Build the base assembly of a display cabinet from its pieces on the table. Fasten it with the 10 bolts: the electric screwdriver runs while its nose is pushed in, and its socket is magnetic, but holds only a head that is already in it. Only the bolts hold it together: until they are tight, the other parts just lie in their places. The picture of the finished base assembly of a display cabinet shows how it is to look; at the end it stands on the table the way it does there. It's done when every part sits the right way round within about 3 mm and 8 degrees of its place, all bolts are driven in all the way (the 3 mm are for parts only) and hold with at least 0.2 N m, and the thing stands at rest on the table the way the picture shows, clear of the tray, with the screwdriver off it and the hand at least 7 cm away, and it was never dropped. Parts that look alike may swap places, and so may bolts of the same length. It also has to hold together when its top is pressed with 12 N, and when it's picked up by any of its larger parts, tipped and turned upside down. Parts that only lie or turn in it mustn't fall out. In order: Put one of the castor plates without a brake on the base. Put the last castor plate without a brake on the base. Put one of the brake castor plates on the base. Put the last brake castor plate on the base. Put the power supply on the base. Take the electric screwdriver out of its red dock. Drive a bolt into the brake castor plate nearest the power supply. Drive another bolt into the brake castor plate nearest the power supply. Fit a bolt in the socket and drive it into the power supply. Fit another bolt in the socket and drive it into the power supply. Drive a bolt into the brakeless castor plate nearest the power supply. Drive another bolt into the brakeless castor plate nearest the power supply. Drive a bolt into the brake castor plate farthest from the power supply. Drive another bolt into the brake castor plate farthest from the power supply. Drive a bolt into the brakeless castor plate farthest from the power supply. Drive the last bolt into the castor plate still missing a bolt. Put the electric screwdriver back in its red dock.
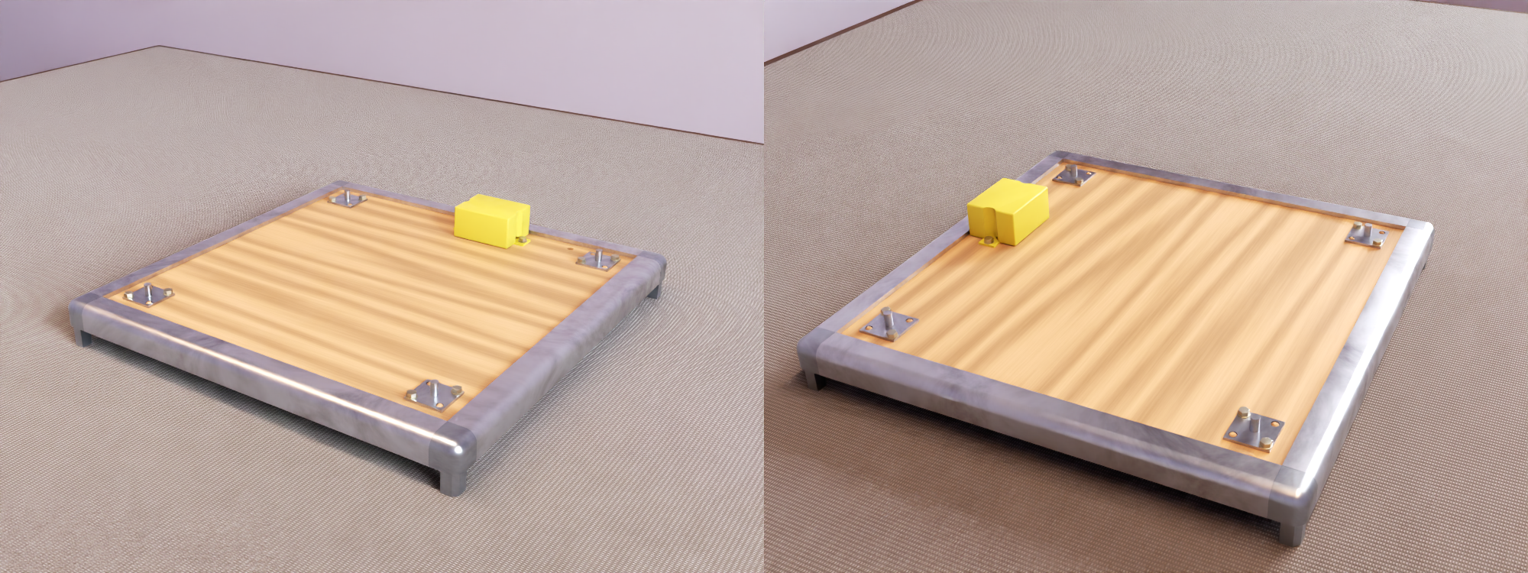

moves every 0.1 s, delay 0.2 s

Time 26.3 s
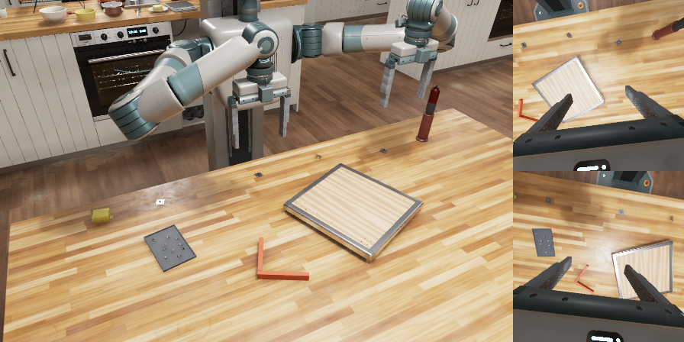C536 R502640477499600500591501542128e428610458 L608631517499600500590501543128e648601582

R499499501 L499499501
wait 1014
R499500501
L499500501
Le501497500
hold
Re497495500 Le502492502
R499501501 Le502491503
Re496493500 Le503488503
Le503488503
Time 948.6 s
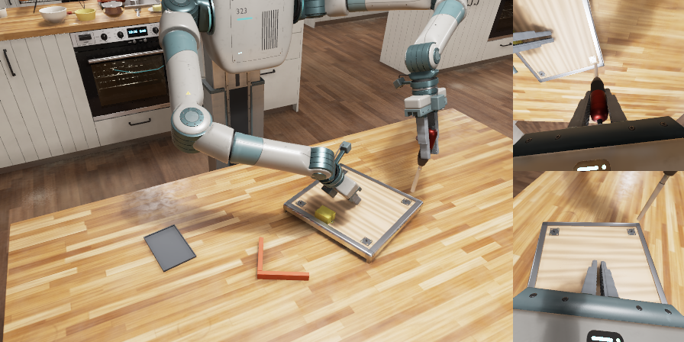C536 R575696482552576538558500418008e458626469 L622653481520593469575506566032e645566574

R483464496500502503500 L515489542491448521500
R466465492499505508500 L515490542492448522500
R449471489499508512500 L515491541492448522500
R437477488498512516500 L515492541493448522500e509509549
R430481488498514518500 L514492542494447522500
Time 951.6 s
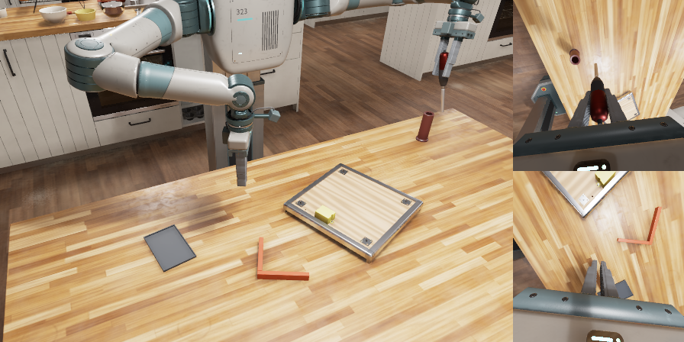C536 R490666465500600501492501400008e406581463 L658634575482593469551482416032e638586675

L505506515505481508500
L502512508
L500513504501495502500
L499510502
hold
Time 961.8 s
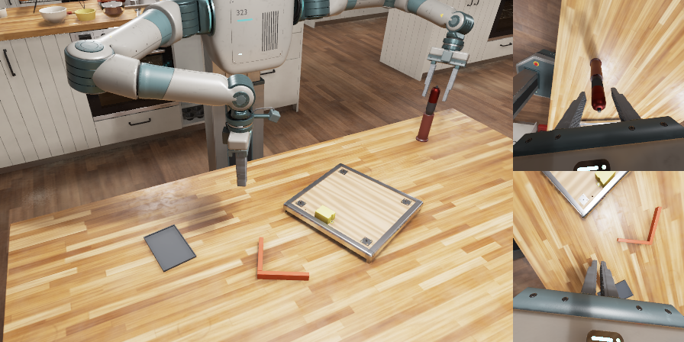C536 R490667465500600501492501400008e406583463 L664660588478592469583501444061e633589681

L508458514500500500503
L504473509
L502485505500500500497
hold
L499497501
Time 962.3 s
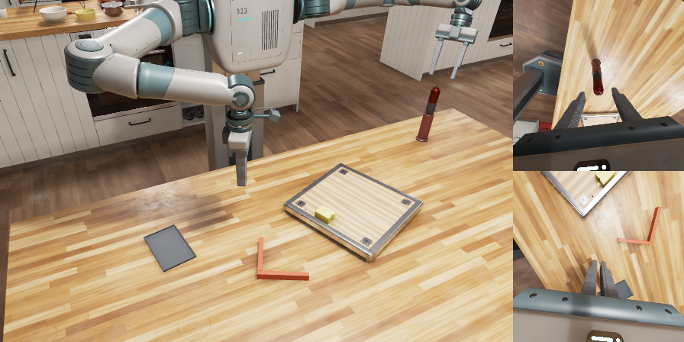C536 R490667465500600501492501400008e406582463 L668642594478592468583500444064e631589683

hold
hold
hold
hold
hold
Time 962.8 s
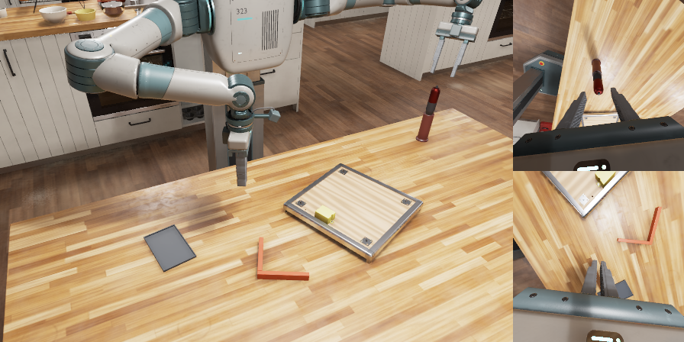C536 R490667465500600501492501400008e406582463 L668642594478592469583500444059e631589683

hold
hold
hold
hold
hold
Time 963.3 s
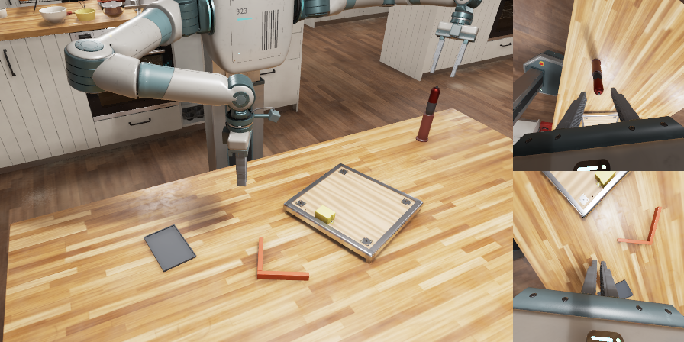C536 R490667465500600501492501400008e406582463 L668642594478592469583500444059e631589683

done
